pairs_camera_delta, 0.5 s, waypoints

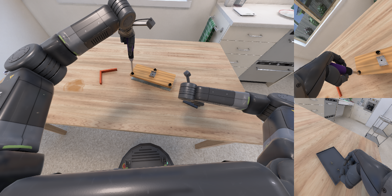R 282 7 620, 1 24 97, 100 0 -1, 1, tips 18 35 106, 18 59 108, 7 43 74, -10 40 66, -21 39 60. L -90 -261 549, -11 56 82, 0 83 -56, 23, tips 15 -27 124, 23 -65 125, 6 -65 125, -10 -43 56, -22 -42 51. Base. Head -3 53. Camera 562, 0 -54 -84

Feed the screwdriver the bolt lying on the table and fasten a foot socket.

R: position x=+3 y=+1 z=+0 rotation rx=-0.5 ry=+1.0 rz=+0.9 grip=-1 thumb thumb_x=+0 thumb_y=+0 thumb_z=+0 index index_x=+0 index_y=+0 index_z=+0 middle middle_x=+0 middle_y=+0 middle_z=+0 ring ring_x=+0 ring_y=+0 ring_z=+0 little little_x=+0 little_y=+0 little_z=+0 | L: position x=+0 y=+1 z=+1 rotation rx=+0.2 ry=+0.2 rz=+0.0 grip=-15 thumb thumb_x=+1 thumb_y=-21 thumb_z=-7 index index_x=-1 index_y=+10 index_z=-3 middle middle_x=+1 middle_y=+10 middle_z=-4 ring ring_x=+0 ring_y=+1 ring_z=+0 little little_x=+0 little_y=+0 little_z=+0 | base forward=+0 left=+1 turn_left=+0.0
